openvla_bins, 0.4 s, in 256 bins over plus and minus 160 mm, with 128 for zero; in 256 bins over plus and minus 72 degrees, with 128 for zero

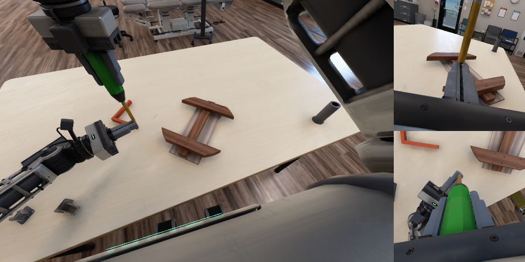R -198 -119 319, 0 57 82, 100 0 0, 33. L -204 -20 450, 81 -48 34, 59 66 -46, 2. Base. Head -15 55. Camera 501, 0 -57 -82

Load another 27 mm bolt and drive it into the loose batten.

128 129 129 128 128 128 1 128 128 128 128 128 128 0 128 128 128 128 128
